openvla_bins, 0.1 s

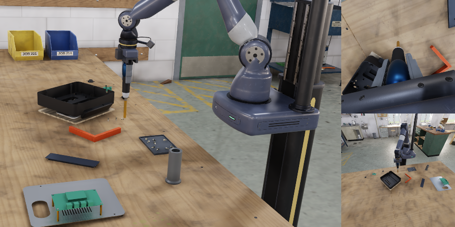R -167 -133 1822, -7 94 33, 38 34 -86, 34. Base. Camera 664, 8 -94 -33

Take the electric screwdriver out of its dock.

128 127 128 128 128 128 0 128 128 128
